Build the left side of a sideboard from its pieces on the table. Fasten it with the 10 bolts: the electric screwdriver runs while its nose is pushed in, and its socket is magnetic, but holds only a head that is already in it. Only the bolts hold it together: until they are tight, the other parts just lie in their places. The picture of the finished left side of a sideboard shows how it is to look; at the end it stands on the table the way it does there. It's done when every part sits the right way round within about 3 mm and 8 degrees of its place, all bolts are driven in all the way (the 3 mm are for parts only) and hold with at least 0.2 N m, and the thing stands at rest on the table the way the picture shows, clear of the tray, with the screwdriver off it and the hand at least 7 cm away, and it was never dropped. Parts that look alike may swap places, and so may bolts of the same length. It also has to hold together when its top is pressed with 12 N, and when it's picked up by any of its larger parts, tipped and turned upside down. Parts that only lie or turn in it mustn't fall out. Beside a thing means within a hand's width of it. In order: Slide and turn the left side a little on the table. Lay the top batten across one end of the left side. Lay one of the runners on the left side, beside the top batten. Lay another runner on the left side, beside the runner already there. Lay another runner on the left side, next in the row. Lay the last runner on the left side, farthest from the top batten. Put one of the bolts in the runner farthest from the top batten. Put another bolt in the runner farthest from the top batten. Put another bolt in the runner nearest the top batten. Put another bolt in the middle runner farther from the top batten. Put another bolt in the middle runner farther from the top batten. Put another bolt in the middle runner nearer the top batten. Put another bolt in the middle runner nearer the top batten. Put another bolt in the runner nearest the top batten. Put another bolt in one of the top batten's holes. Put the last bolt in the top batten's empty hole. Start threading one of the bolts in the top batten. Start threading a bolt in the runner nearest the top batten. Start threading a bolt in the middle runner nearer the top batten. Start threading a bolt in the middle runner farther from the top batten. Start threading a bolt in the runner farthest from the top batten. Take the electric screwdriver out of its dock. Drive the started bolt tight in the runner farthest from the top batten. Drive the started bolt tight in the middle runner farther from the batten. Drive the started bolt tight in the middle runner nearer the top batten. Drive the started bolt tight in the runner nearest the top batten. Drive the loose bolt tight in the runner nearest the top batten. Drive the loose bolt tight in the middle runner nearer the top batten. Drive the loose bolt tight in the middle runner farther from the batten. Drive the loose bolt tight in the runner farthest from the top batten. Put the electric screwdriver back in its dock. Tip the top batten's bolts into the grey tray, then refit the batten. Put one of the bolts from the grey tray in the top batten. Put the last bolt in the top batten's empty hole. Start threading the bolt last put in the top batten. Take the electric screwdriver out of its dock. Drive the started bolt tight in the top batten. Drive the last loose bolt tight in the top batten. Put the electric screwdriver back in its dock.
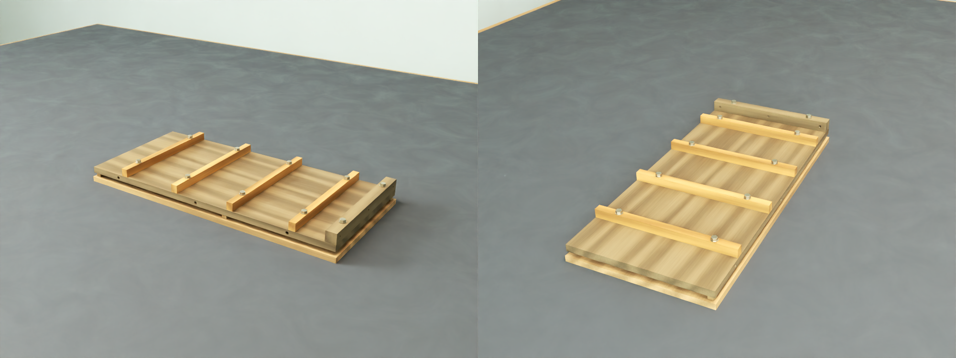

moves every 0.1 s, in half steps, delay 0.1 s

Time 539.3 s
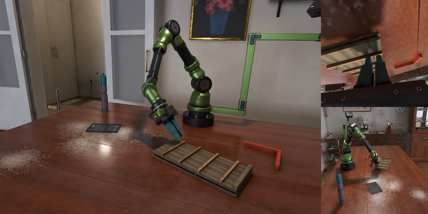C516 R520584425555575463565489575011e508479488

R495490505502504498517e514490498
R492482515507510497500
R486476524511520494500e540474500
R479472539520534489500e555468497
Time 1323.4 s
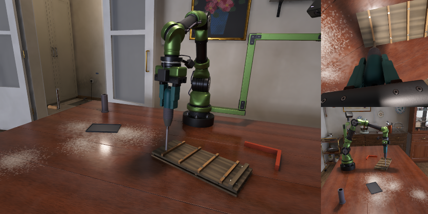C516 R507548405498600498576500435034e541470474

R498510498
hold
R500510500
R500510500
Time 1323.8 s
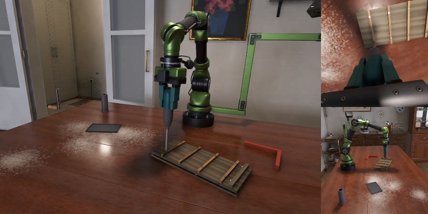C516 R507548405498600498576500435034e541470473

R500510500
R500512500
hold
hold
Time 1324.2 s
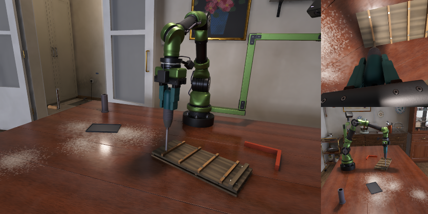C516 R507548405498600498576500435034e540470473

R500514500
hold
hold
hold
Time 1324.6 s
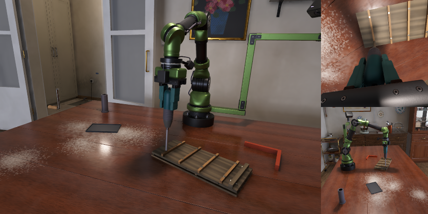C516 R507548405498600498576500435034e541470473

hold
hold
R498514500
hold
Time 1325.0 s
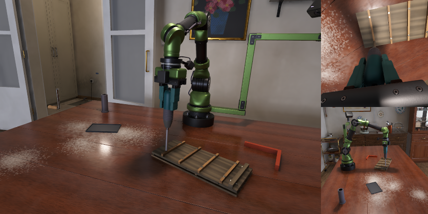C516 R507549405499600498576500435034e540470473

R500514500
hold
hold
hold
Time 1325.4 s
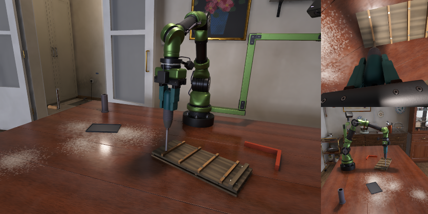C516 R507549405498600498576500435034e540470473

hold
R500514500
hold
hold
